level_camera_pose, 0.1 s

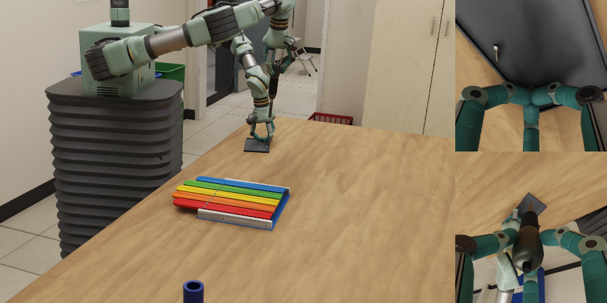R 166 334 1758, -3 97 23, -100 -2 -4, 28, tips 0 -26 144, 18 9 143, -18 10 143. L 169 656 1951, 17 99 1, -98 17 14, 0, tips 0 8 133, 6 -4 133, -7 -4 133. Base. Camera 1421, 1 34 94, 100 -2 0
R541584690497597523400498496028t500500500i500500500m500500500 L542664738517599501402517514000t500500500i500500500m500500500 B500500500

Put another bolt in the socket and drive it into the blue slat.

R541583689497597523400498496013t499517493i488492493m516488490 Lt500495497i493504496m506504496
